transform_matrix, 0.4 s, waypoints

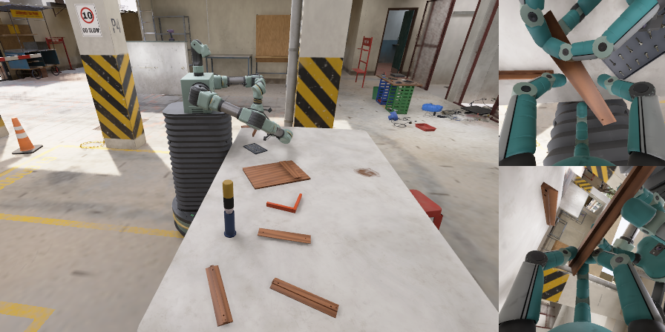R 460 4 109, -46 89 1, 1 -1 100, 3, tips 0 -16 145, 4 5 141, -5 5 142. L 386 -15 119, -9 -1 -100, 30 -95 -2, 52, tips 0 34 146, 30 -17 147, -30 -17 146. Base. Camera 299 -1728 702, 2 88 -47, 100 -3 0
right matrix: -0.890 0.007 -0.456 0.460 -0.456 -0.009 0.890 0.004 0.002 1.000 0.012 0.109; gripper: 0.003; thumb: 0.000 -0.016 0.145; index: 0.004 0.005 0.141; middle: -0.005 0.005 0.142
left matrix: 0.951 0.296 -0.089 0.386 0.297 -0.955 -0.008 -0.015 -0.087 -0.018 -0.996 0.119; gripper: 0.052; thumb: 0.000 0.034 0.146; index: 0.030 -0.017 0.147; middle: -0.030 -0.017 0.146
base: 0.000 0.000 0.000

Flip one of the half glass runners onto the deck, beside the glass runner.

right matrix: -0.890 0.008 -0.456 0.459 -0.456 -0.010 0.890 0.004 0.003 1.000 0.012 0.109; gripper: 0.000; thumb: 0.000 -0.001 0.137; index: -0.006 -0.003 0.133; middle: 0.007 -0.004 0.132
left matrix: 0.951 0.297 -0.087 0.385 0.297 -0.955 -0.006 -0.016 -0.085 -0.020 -0.996 0.119; gripper: 0.050; thumb: 0.000 0.032 0.146; index: 0.027 -0.016 0.147; middle: -0.027 -0.016 0.146
